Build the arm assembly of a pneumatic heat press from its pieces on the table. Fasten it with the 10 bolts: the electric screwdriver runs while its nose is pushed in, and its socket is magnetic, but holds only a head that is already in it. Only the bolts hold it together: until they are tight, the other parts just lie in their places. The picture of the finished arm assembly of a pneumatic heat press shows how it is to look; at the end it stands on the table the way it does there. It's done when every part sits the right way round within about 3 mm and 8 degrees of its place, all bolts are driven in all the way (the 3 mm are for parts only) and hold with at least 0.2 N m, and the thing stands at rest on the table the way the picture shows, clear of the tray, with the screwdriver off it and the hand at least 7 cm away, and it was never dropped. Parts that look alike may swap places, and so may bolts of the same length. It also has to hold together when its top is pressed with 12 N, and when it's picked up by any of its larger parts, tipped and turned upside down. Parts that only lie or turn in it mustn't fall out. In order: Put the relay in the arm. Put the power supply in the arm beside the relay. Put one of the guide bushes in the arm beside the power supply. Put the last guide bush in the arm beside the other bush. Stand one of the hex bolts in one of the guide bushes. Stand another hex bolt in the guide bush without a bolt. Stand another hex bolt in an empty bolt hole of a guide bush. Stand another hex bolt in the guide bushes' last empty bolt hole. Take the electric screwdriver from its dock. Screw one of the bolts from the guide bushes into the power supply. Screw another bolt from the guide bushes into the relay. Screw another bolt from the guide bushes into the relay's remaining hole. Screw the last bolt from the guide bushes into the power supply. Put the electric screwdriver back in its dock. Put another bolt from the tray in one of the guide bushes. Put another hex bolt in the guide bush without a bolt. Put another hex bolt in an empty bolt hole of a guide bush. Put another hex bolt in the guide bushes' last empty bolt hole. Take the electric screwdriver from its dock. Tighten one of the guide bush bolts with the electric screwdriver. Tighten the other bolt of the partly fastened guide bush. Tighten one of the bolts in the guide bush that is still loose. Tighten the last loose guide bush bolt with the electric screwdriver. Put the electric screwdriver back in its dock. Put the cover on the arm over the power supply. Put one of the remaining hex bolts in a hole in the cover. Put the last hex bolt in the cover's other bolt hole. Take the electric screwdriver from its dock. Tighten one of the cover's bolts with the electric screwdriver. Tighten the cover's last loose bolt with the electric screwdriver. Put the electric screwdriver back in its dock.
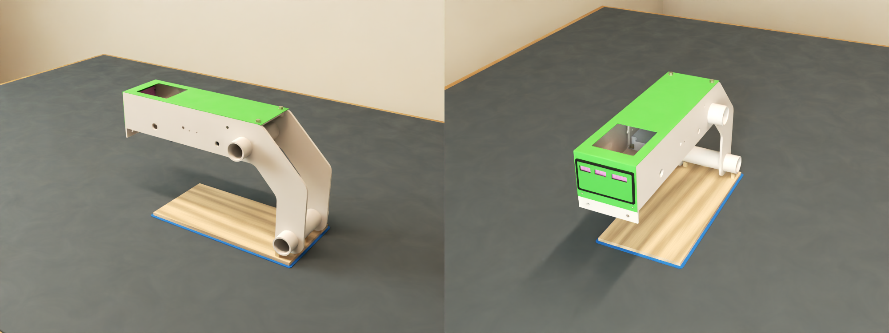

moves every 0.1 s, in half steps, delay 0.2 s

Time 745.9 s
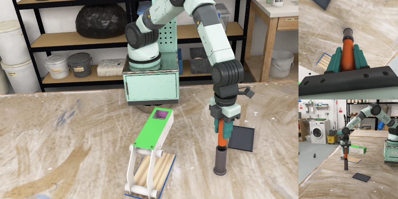C532 R551659440500600500548500413029e528555504

hold
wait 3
R500496500
R500478500
R500454498
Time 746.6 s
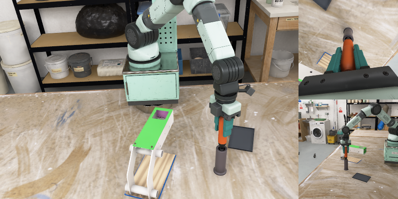C532 R551658440500600500548500413029e528554504

R500426498
R500408498
R494400499500494500500
R484406497500486500500
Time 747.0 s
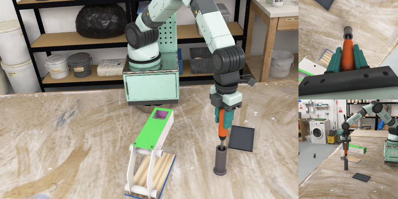C532 R551644440500600499548500413029e525549508

R461430491500468500500
R439458487502450500500
R424472485500440500500
R424474485500438500500
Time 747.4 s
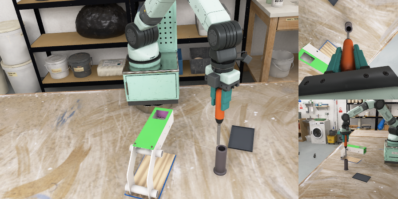C532 R543630438500600500567500426029e518542510

R424476485500438500500
R422476485500438500500
R426474484500438500500
R428474484500440502500
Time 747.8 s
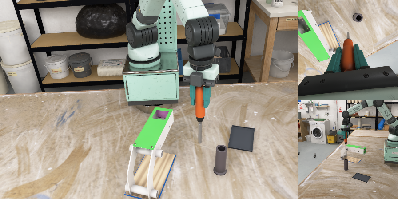C532 R526624435501600500593499464029e507538510

R424474485500438502500
R424474485500438500500
R424474485500438500500
R424474485500438500500
